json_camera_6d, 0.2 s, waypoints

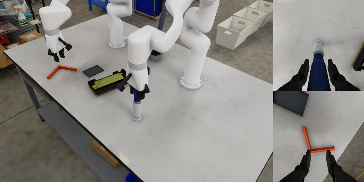R -459 -207 1270, 0 75 66, -41 60 -68, 40. L 5 6 974, 0 74 67, -66 -50 56, 48. Camera 818, 0 -75 -66
{"right": {"position": [-0.459, -0.207, 1.270], "rotation": [0.911, 0.275, -0.307, -0.412, 0.601, -0.685], "gripper": 0.040}, "left": {"position": [0.005, 0.006, 0.974], "rotation": [-0.753, 0.442, -0.487, -0.658, -0.504, 0.559], "gripper": 0.048}}

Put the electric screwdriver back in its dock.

{"right": {"position": [-0.458, -0.206, 1.270], "rotation": [0.911, 0.275, -0.307, -0.412, 0.602, -0.684], "gripper": 0.040}, "left": {"position": [0.004, 0.001, 0.970], "rotation": [-0.748, 0.443, -0.495, -0.664, -0.503, 0.553], "gripper": 0.050}}
